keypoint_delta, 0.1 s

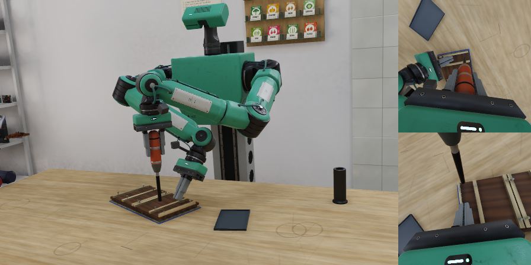R -105 468 1325, -47 79 -40, -65 -1 76, 1. L -159 304 1286, 0 100 0, -94 0 -33, 34. Base. Camera 528, -1 19 98, 100 8 0

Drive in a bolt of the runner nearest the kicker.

R490500511497501504503501498 L485492516531500511467500489 B500500500
